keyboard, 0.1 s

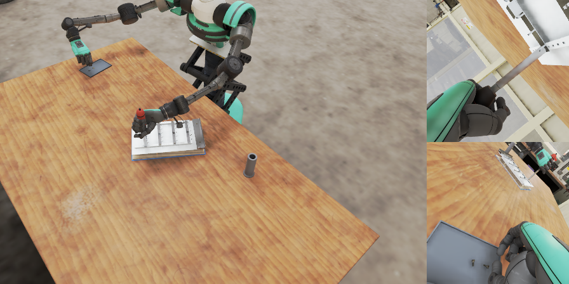R -606 1076 1502, 3 100 -9, 65 -9 -75, 2, tips 18 35 106, 18 59 108, 6 44 74, -10 40 66, -21 39 59. L -246 955 886, -40 13 -91, 89 -16 -42, 0, tips 35 -64 103, 20 -38 67, 6 -36 67, -9 -32 62, -22 -31 61. Base. Camera 1115, 4 74 67, 100 -6 0

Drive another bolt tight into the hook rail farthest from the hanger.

R> x1 L> f1
